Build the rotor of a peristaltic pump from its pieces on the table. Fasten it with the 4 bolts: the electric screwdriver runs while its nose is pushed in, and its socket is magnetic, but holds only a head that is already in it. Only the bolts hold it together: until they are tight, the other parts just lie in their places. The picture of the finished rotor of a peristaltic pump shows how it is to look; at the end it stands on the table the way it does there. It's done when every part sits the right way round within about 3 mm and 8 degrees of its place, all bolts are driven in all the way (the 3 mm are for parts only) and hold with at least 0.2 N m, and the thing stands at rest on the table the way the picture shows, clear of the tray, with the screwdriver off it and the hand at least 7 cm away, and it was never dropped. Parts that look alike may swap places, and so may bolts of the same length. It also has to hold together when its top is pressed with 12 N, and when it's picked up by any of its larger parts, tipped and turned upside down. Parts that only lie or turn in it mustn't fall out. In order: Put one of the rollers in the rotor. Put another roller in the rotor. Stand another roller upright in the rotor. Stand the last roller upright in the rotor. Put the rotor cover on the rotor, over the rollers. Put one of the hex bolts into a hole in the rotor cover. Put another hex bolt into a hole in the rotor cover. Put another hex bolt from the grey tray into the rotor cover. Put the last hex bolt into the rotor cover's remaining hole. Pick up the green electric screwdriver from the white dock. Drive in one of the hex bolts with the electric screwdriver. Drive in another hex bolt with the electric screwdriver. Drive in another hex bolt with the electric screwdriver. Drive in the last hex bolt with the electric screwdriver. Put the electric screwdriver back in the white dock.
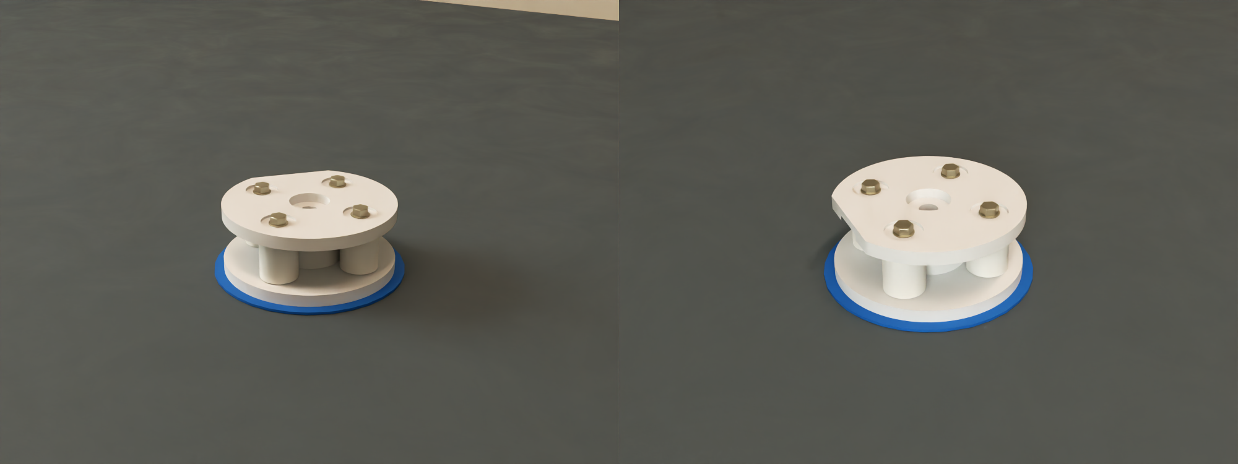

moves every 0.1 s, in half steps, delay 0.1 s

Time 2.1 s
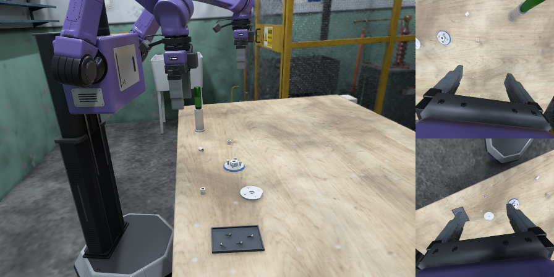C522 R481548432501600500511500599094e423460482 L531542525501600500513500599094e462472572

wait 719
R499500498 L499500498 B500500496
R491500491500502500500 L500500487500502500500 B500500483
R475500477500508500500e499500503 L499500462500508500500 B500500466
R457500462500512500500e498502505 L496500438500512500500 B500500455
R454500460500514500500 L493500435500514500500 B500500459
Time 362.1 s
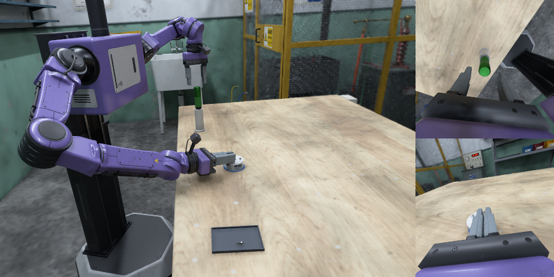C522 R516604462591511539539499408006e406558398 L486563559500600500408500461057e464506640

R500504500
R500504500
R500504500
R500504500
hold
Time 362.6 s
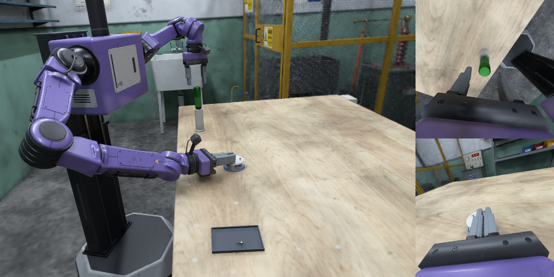C522 R516605462591511539539499408006e406558399 L486563559500600500408500461057e464506640

hold
hold
hold
hold
hold
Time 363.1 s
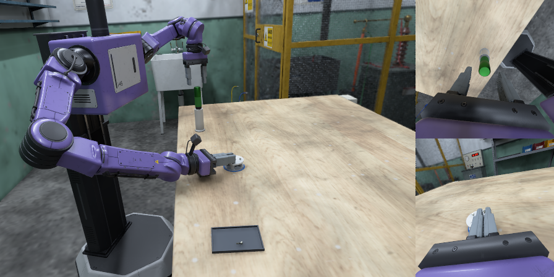C522 R516605462591511539539499408006e406558399 L486563559500600500408500461057e464506640

hold
hold
hold
hold
hold
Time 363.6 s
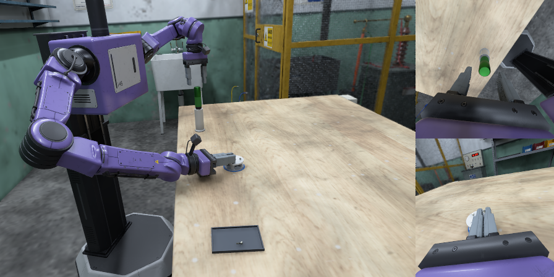C522 R516605462591511539539499408006e406558399 L486563559500600500408500461057e464506640

hold
hold
hold
hold
hold
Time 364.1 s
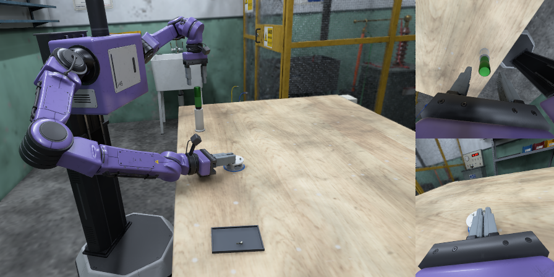C522 R516605462591511539539499408006e406558399 L486563559500600500408500461057e464506640

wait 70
R498502501
R498504501
hold
R500502500500500500514
R500500500500500500506
hold
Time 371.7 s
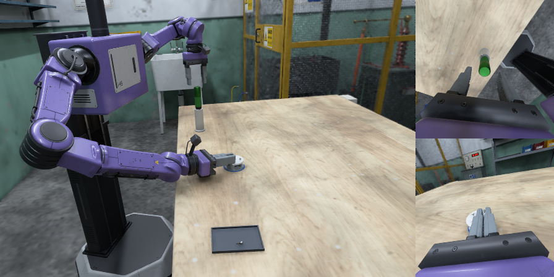C522 R516606462592511539539499408020e406559399 L486563559500600500408500461057e464506640

hold
R499494498
R501476497
R500458486503502505500
R500448457511506517500
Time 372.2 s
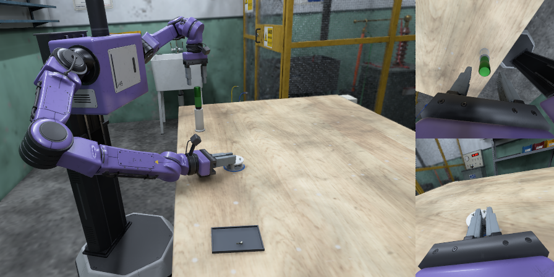C522 R516604462592511539539499408012e406557398 L486563559500600500408500461057e464506640

R498450419520510530504
R497464389525512541500
R495480371522512548500
R496494362518510551500
R499500359513508552500
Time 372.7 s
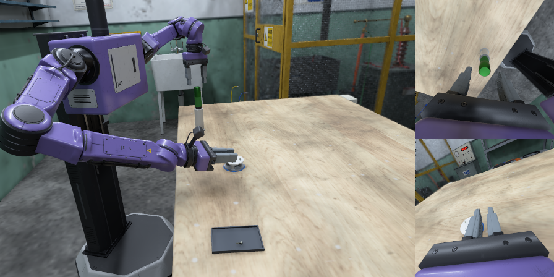C522 R516596447590525535532517407016e399546393 L486563559500600500408500461057e464506640

R500504360508506550500
R497506360503504551503e497450492
R494510359497504553500
R493514357492504556503
R495518361486504558500
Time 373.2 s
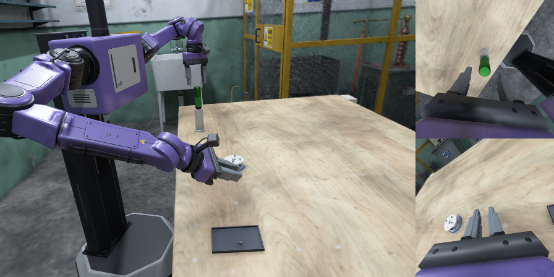C522 R515597419577553534519531407019e396535391 L486563559500600500408500461057e464506640

R496522362481504561500
R496526362475506563500
R495530364467508566500
R497534374462512565500
R499536392458512560505
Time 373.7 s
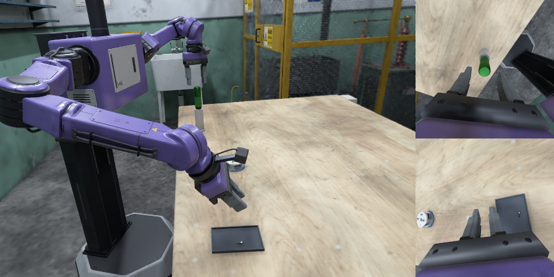C522 R514601391549584523504524403022e407532392 L486563559500600500408500461057e464506640

R501538422463512549500
R504538452472510533500
R502528477482506520497
R502518492
hold
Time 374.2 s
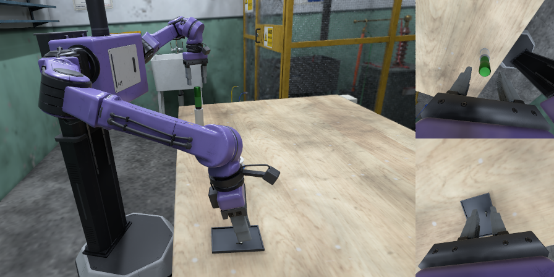C522 R514608375521598500492502400024e425530397 L486563559500600500408500461057e464506640

hold
hold
hold
hold
hold
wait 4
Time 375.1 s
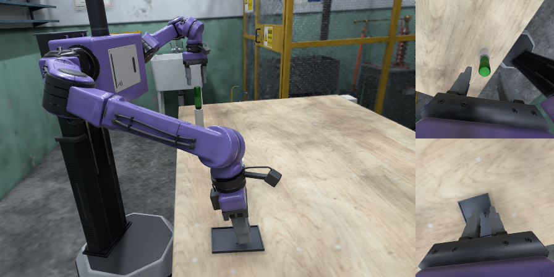C522 R514609375520598498492500400024e426531398 L486563559500600500408500461057e464506640

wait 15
R500500500500500500487
R501510502500502500500
R501518502500504500500
R501524502
R502522499
R502516499
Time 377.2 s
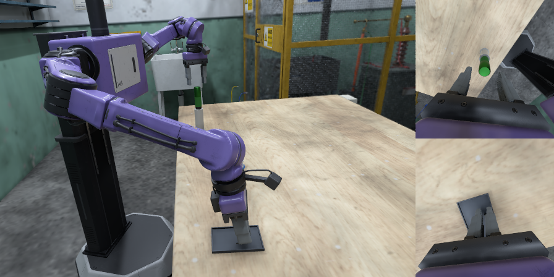C522 R514611375520598498491500400011e427532398 L486563559500600500408500461057e464506640

R500512500
R501508502
hold
hold
hold
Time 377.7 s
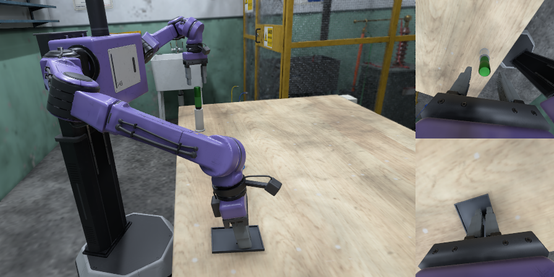C522 R515614375520598498490500400011e428533399 L486563559500600500408500461057e464506640

R500500500500500500489
hold
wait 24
R500498500
R498484508501500497500
R499470520503496493500
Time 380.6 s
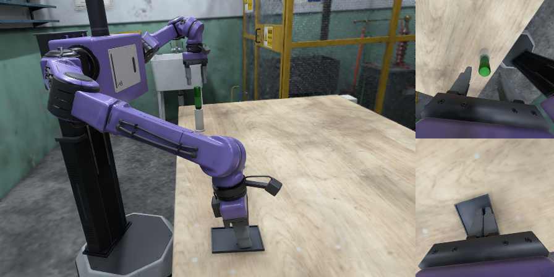C522 R515614375520598498490500400006e427533399 L486563559500600500408500461057e464506640

R496458548507490481500
R492456578510482469500
R489458609512478458500
R485462628515474451500
R486468640516474448500
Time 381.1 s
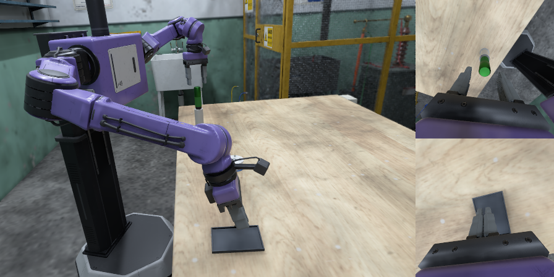C522 R514606388536593505500505400006e412530393 L486563559500600500408500461057e464506640

R486474644517472450500
R486478644515472451500
R488480643515472451500
R488484643515474451500
R488486643515474451500
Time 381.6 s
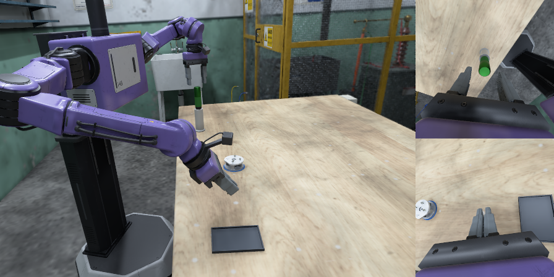C522 R511601416563574522522511403006e398531391 L486563559500600500408500461057e464506640

R489490633515476454500
R489494623513476458500e495526503
R488496612512478461500
R489496602510480464500e491558508
R488496590509482467500
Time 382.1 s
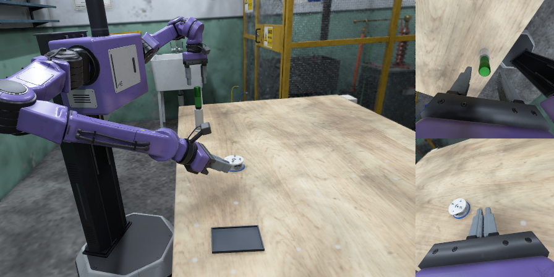C522 R509600439576552538539510408006e397535391 L486563559500600500408500461057e464506640

R488496583509484470500
R489502584511482466500
R492502588514480459500e497584524
R494506588514478457500
R497514574511480459500
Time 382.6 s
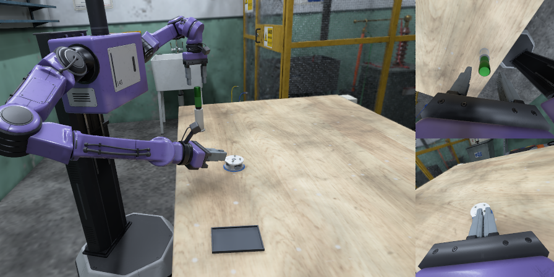C522 R507599459580528553554505416006e395553395 L486563559500600500408500461057e464506640

R498516554509484470500
R497514531505490482500
hold
hold
hold
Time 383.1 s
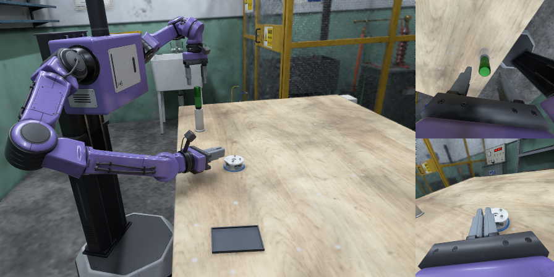C522 R507602468578511561562499421006e398558398 L486563559500600500408500461057e464506640

R500500500
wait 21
R506500501
R518502505
R529506507
R531512506
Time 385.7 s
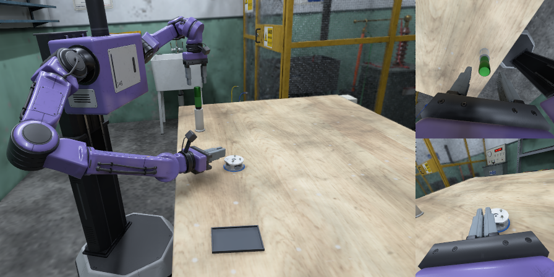C522 R508602468578511561562499421006e399559398 L486563559500600500408500461057e464506640

R524516503
R514512503
R506508501
hold
R500504500
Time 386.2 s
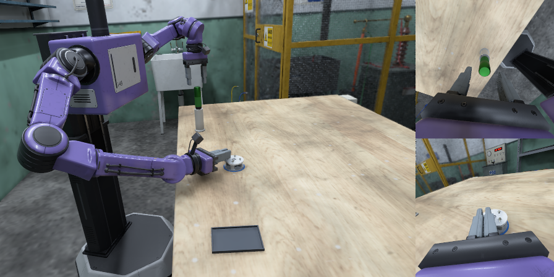C522 R512604469578511561562499421006e403561400 L486563559500600500408500461057e464506640

R500504500
hold
R499504498
hold
hold
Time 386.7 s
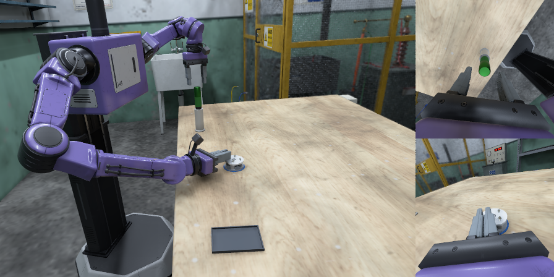C522 R512605469578511561562499421006e403562400 L486563559500600500408500461057e464506640

R498502501
hold
hold
hold
hold
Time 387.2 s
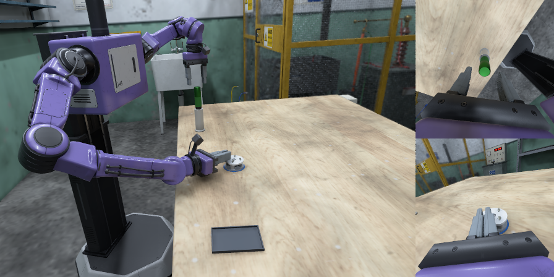C522 R512605469578511561561499421006e403562400 L486563559500600500408500461057e464506640

hold
hold
hold
hold
hold
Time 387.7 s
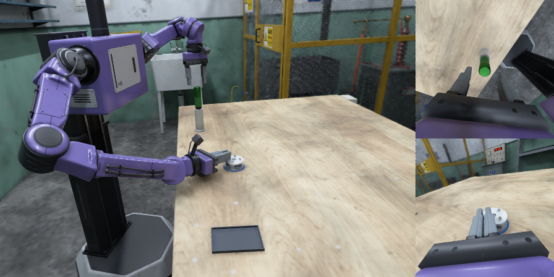C522 R512605469578511561561499421006e403562400 L486563559500600500408500461057e464506640

hold
hold
hold
hold
hold
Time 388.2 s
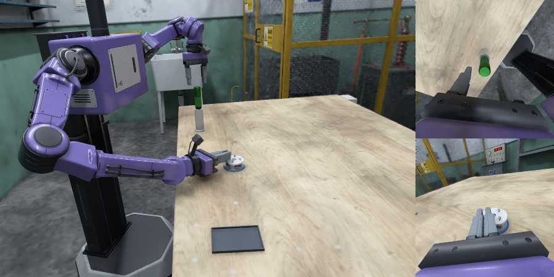C522 R512605469578511561561499421006e403562400 L486563559500600500408500461057e464506640

hold
hold
hold
hold
hold
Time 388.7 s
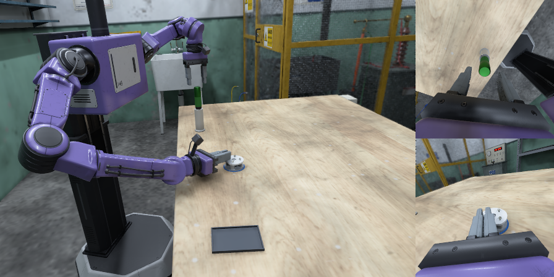C522 R512605469578511561561499421006e403562400 L486563559500600500408500461057e464506640

hold
hold
hold
R499500498
hold
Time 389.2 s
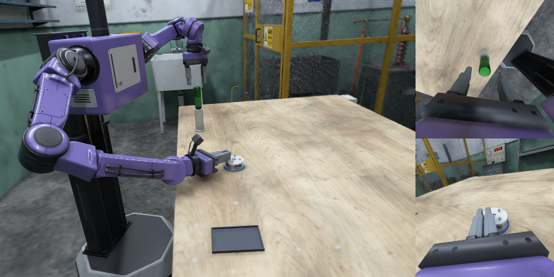C522 R512605469578511561562499421006e403562400 L486563559500600500408500461057e464506640

hold
hold
hold
hold
hold
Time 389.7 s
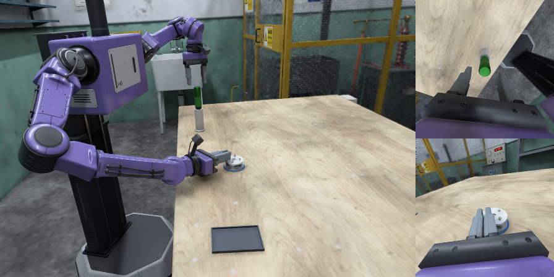C522 R512605469578511561562499421006e403562400 L486563559500600500408500461057e464506640

hold
hold
hold
hold
hold
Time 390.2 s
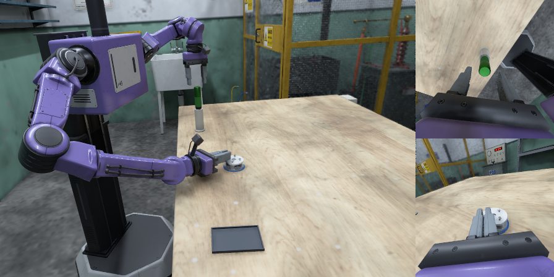C522 R512605469578511561562499421006e403562400 L486563559500600500408500461057e464506640

hold
hold
hold
hold
hold
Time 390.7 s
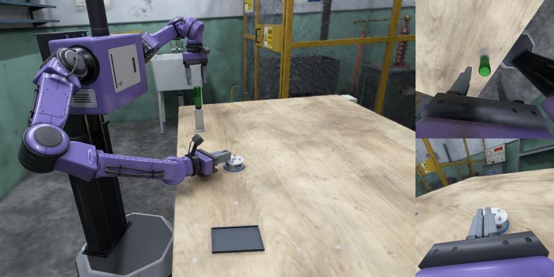C522 R512605469578511561562499421006e403562400 L486563559500600500408500461057e464506640

hold
hold
hold
hold
hold
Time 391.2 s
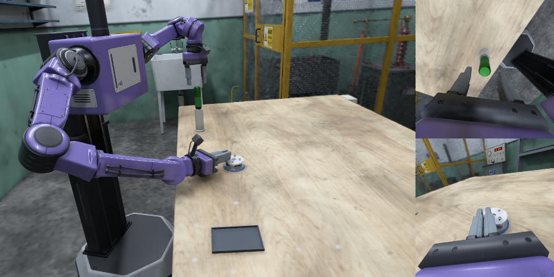C522 R512605469578511561562499421006e403562400 L486563559500600500408500461057e464506640

hold
hold
hold
hold
hold
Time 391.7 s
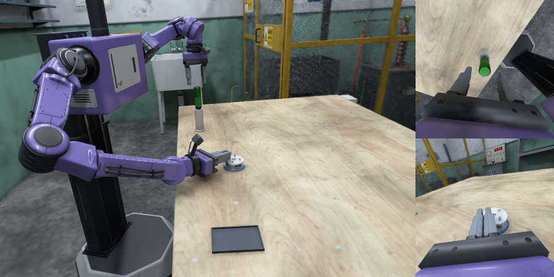C522 R512605469578511561562499421006e403562400 L486563559500600500408500461057e464506640

hold
hold
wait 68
L500500500502500499503
L500510500
L500522500500500500485
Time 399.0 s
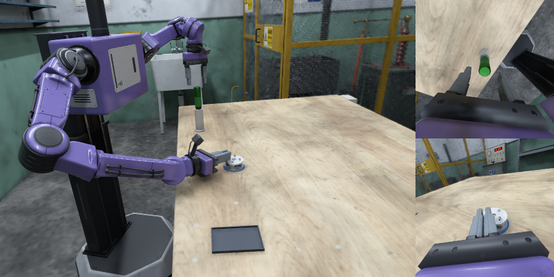C522 R512605469578511561562499421006e403562400 L486563559500600501408500461060e464506640

L497538499
L497548499500500500497
L499558498
L501562497
L499562498
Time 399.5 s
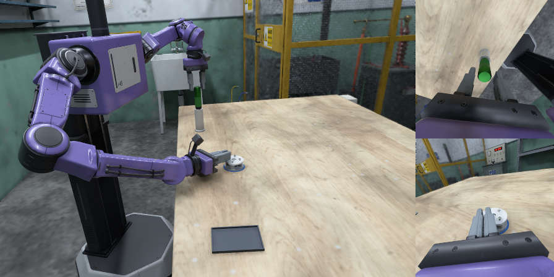C522 R512605469578511561562499421006e403562400 L486570559500600501408500461042e465508640

L497558499
L498548501
L498538501
L500524500
L500514500
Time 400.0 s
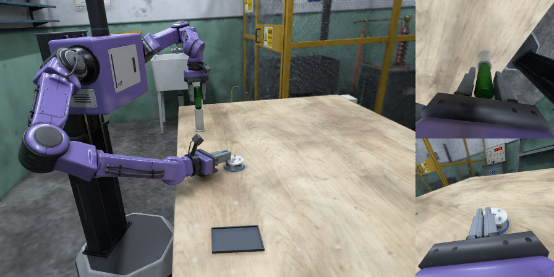C522 R512605469578511561562499421006e403562400 L486582559500600501408500461042e467511639

hold
hold
hold
L500500500500500500460
L500500500500500500460
L500500500500500500460
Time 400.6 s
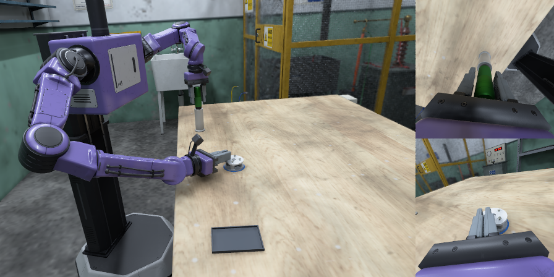C522 R512605469578511561562499421006e403562400 L486583559500600501408500461042e467512639

hold
L499500498500500500470
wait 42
R500502500
R501504502
hold
